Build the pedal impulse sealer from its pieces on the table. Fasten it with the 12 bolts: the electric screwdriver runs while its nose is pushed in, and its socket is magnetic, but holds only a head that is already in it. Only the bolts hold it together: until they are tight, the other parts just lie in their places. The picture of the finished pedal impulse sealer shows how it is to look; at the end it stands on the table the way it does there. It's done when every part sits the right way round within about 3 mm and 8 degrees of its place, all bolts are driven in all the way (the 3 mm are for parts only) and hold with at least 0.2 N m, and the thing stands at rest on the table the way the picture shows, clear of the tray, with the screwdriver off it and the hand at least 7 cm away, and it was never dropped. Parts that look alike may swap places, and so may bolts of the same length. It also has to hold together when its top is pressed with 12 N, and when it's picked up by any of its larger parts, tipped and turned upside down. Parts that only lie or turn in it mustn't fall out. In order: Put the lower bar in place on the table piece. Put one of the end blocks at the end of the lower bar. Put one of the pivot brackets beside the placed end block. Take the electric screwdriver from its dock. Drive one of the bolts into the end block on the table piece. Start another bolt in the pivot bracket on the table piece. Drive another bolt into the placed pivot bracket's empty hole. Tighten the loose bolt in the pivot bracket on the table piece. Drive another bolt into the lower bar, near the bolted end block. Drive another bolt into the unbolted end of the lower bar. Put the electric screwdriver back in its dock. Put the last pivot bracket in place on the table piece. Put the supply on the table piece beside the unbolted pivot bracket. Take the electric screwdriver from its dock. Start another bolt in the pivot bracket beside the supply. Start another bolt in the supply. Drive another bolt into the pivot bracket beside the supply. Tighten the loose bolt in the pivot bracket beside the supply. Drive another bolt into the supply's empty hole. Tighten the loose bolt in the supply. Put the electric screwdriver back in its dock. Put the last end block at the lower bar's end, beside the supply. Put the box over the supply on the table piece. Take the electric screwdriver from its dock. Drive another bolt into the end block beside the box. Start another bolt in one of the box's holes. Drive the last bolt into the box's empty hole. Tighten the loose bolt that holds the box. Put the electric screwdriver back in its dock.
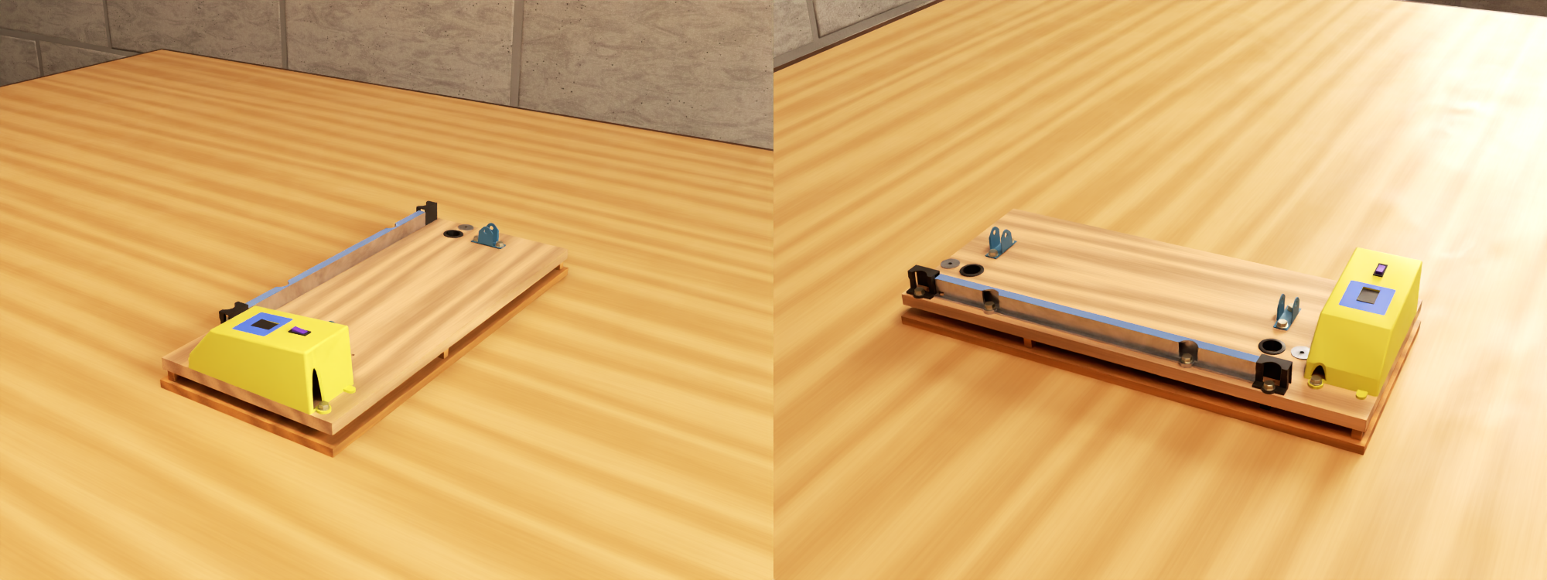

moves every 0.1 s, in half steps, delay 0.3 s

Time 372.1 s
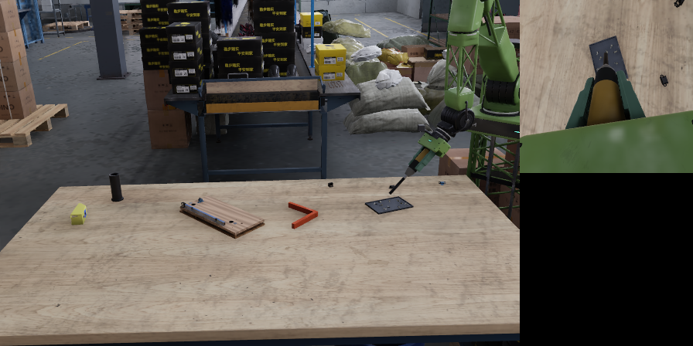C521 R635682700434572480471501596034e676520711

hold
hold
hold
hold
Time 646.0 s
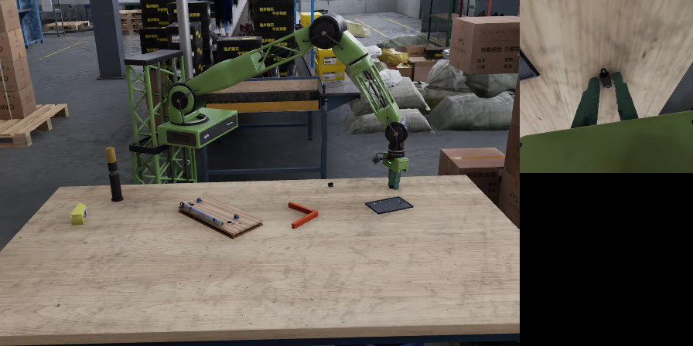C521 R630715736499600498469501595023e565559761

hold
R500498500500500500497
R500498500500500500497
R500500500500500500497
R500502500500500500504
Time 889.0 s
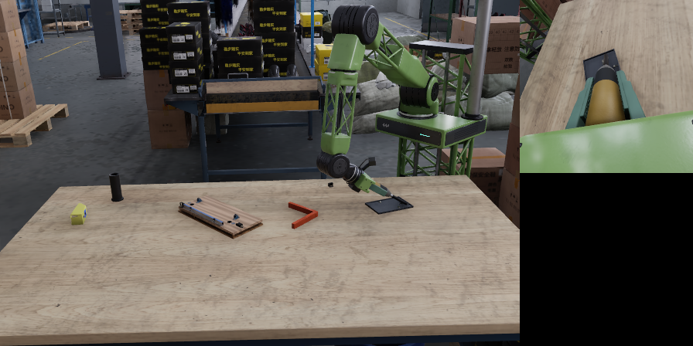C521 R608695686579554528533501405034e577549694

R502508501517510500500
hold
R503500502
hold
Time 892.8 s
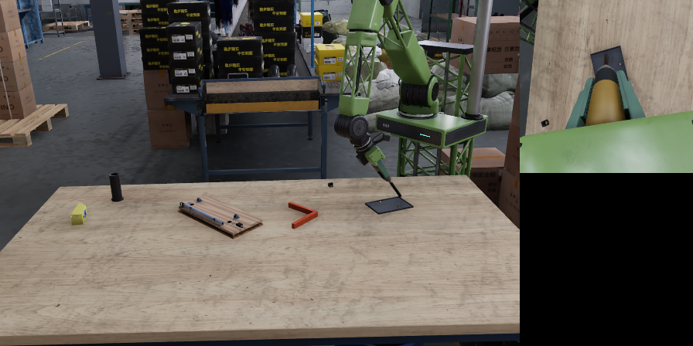C521 R609681691555581520532501405034e595518708

hold
hold
hold
hold
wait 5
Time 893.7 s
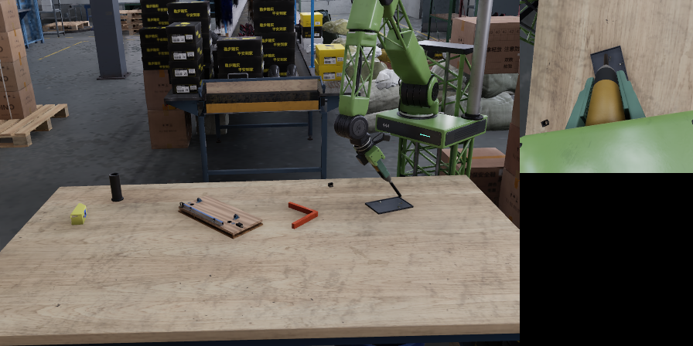C521 R609681691555581520532501405034e595518708

hold
hold
hold
hold
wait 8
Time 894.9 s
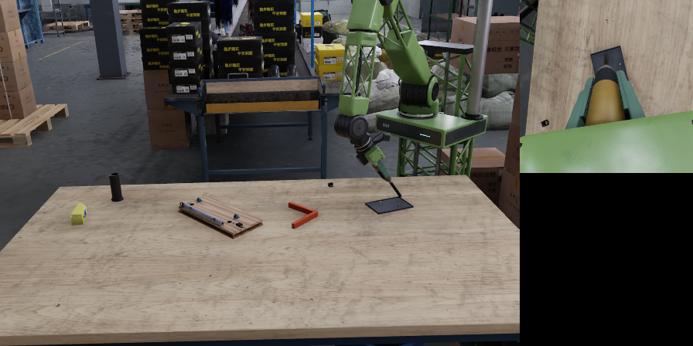C521 R609681691555581520532501405034e595518708

hold
hold
hold
hold
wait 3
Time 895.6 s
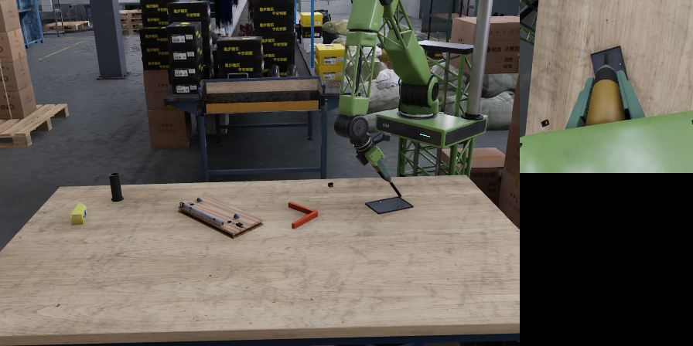C521 R609681691555581520532501405034e595518708

hold
hold
hold
hold
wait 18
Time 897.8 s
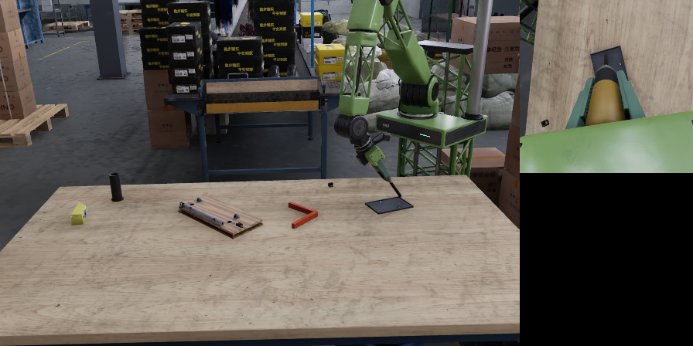C521 R609681691555581520532501405034e595518708

hold
hold
hold
hold
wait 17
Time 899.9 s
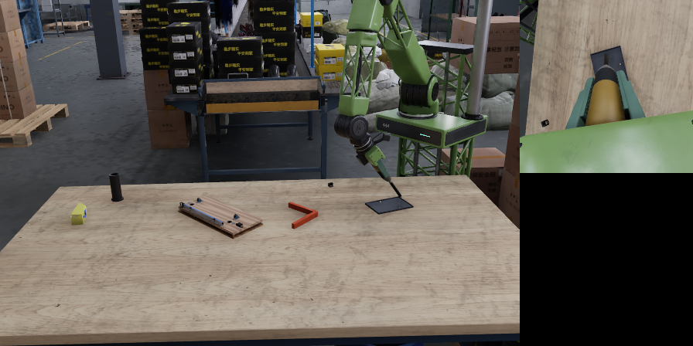C521 R609681691555581520532501405034e595518708

hold
hold
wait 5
R497496498
R488486497500498500500
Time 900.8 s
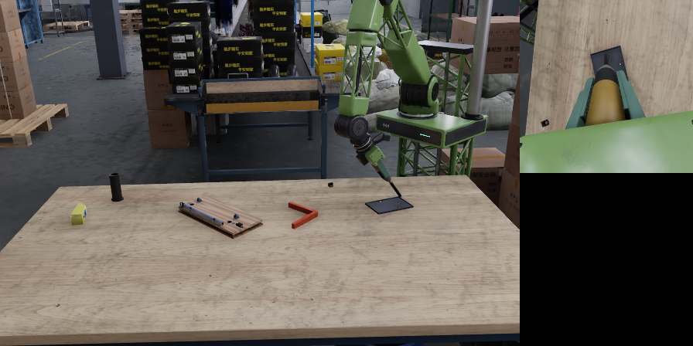C521 R609681691555581520532501405034e595518708

R473480494499498502500
R447480488498496503500
R426486481497492505500
R412492476493488507500
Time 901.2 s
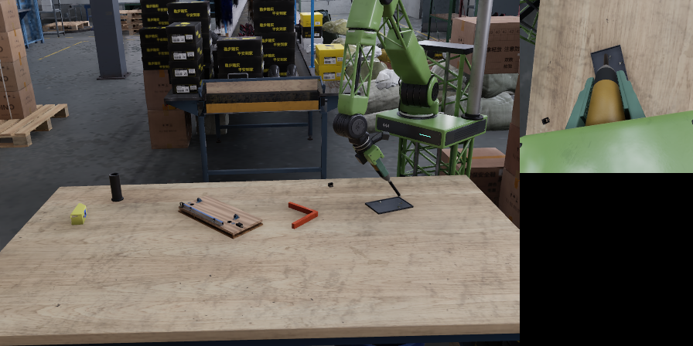C521 R605678690554582520533501406034e594517710

R404492473492486509500
R402492474490484510500
R402494474490484510500
R399492475491484513500
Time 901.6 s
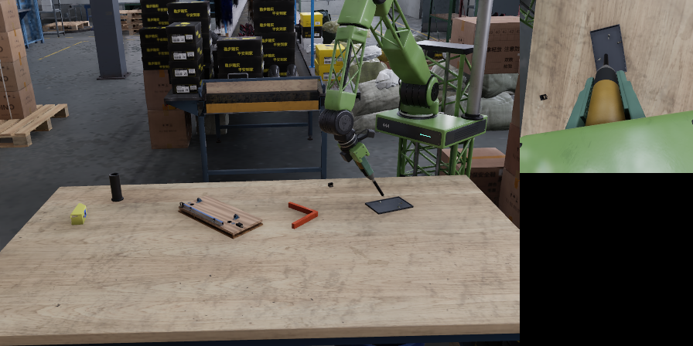C521 R585676685547586520542498409034e589517713

R397492473491482513500
R400494473489482512500
R400496473489484512500
R400494476489482512500
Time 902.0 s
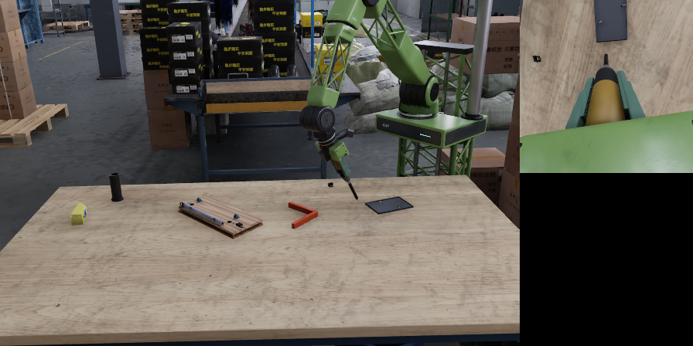C521 R565675680539590520552497415034e583520716

R401492478490482510500
R400494476492484512500
R399494475491482513500
R399494475489482512500
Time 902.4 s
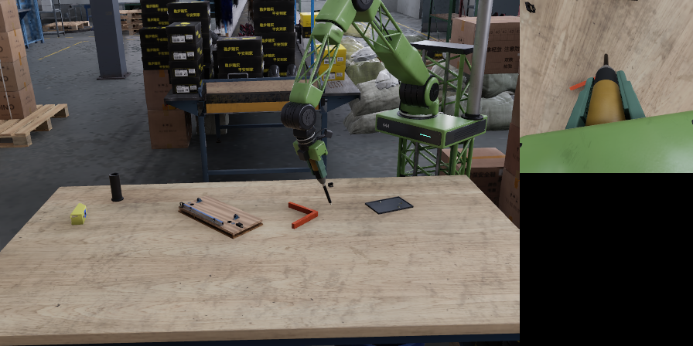C521 R540673674528595517564495423034e576523718

R402492474489484512500
R402494474489482512500
R402494474489482512500
R402492474489484512500
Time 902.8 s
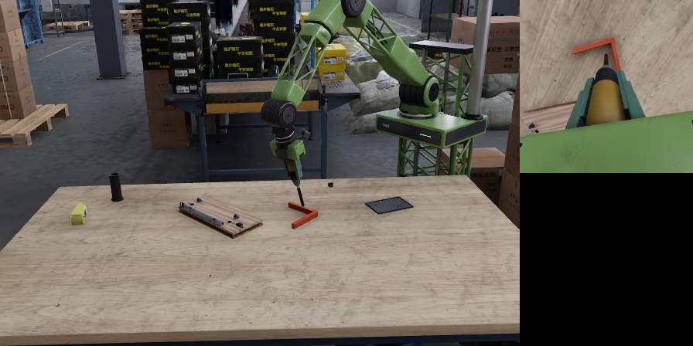C521 R521672669519597514573496432034e569529719

R403494472489484512500
R400494473489482512500
R402494474491482513500
R406496475492486512500
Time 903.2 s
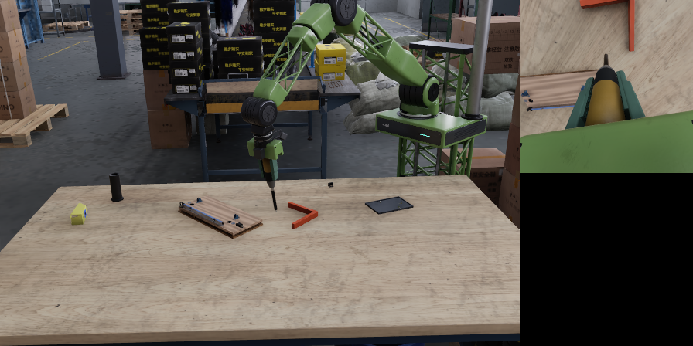C521 R497671662508599507582497443034e562536719

R412494476492488509500
R426496481494492505500
R442496482497494505500
R459498486
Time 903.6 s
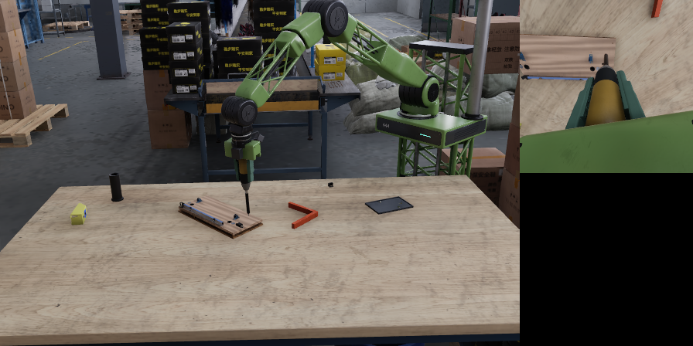C521 R477669657501600502588500452034e554545720

R471496492499498502500
hold
R496498499
R500498500499500502500
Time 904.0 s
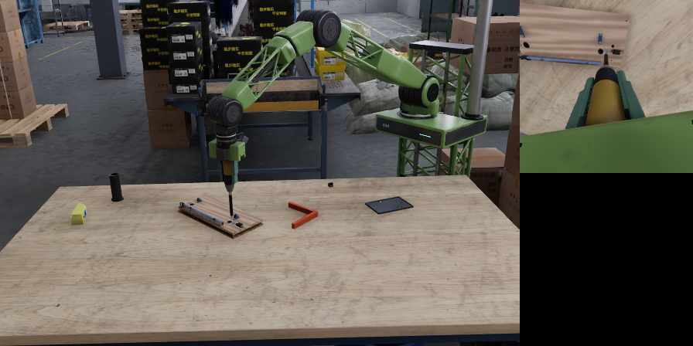C521 R469669655499600501589501454034e550552719

hold
hold
hold
hold
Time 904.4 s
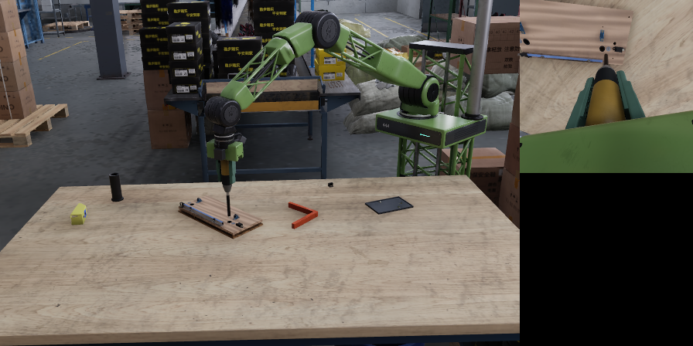C521 R468669655499600500589501454034e550552720

hold
hold
hold
hold
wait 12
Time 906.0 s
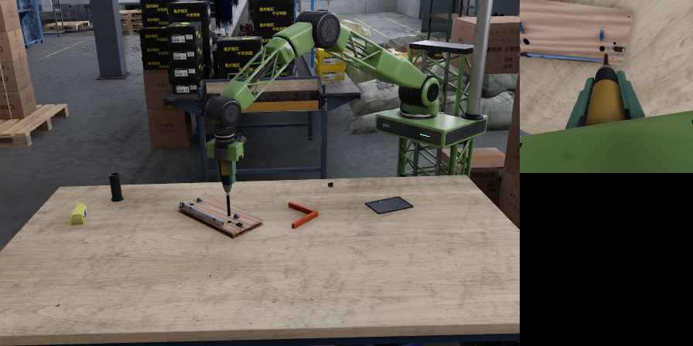C521 R468669655499600500589501454034e550552720

hold
hold
hold
hold
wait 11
